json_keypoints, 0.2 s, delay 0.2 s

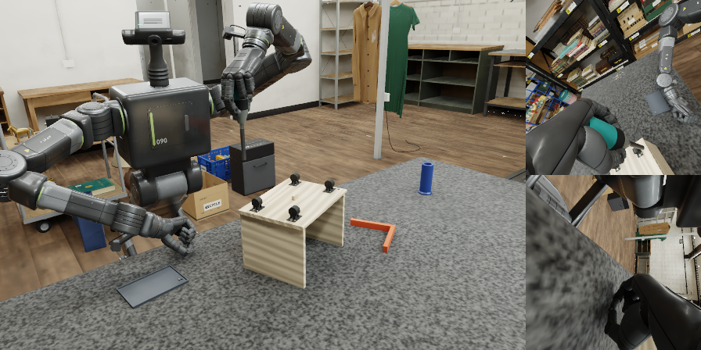R 385 -99 5, 43 52 -74, -77 64 0, 0, tips 18 38 106, 20 53 108, 6 44 67, -10 42 59, -22 41 54. L 505 9 410, 2 1 -100, -34 94 1, 28, tips 15 -20 124, 23 -63 125, 6 -63 125, -11 -43 56, -22 -42 51. Base. Camera 1324 -484 600, -78 52 -35, 57 82 -4
{"right": {"points": [333.0, -161.4, 94.1, 392.4, -105.8, 5.3, 377.0, -93.0, 5.3], "thumb": [17.9, 37.6, 106.3], "index": [19.7, 52.8, 107.9], "middle": [6.4, 44.2, 66.6], "ring": [-9.6, 41.7, 59.3], "little": [-21.5, 40.7, 53.9]}, "left": {"points": [502.6, 7.6, 530.0, 496.8, 31.7, 410.2, 513.0, -13.0, 409.8], "thumb": [14.7, -20.4, 123.8], "index": [23.1, -62.8, 125.1], "middle": [6.3, -63.0, 125.1], "ring": [-10.6, -43.0, 56.2], "little": [-22.1, -41.6, 50.6]}, "base": [0.0, 0.0, 0.000]}

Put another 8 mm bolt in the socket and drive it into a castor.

{"right": {"points": [326.2, -171.8, 81.0, 392.8, -107.3, 4.1, 377.4, -94.5, 4.2], "thumb": [17.5, 39.7, 105.1], "index": [20.0, 50.1, 106.4], "middle": [6.4, 43.7, 66.6], "ring": [-9.8, 41.2, 59.2], "little": [-20.4, 40.5, 54.8]}, "left": {"points": [502.2, 7.2, 531.2, 499.1, 24.4, 411.3, 510.2, -6.3, 411.1], "thumb": [15.0, -45.4, 116.8], "index": [21.6, -52.0, 122.0], "middle": [5.9, -53.0, 121.1], "ring": [-10.3, -43.1, 56.1], "little": [-21.6, -41.5, 51.0]}, "base": [0.0, 0.1, 0.000]}
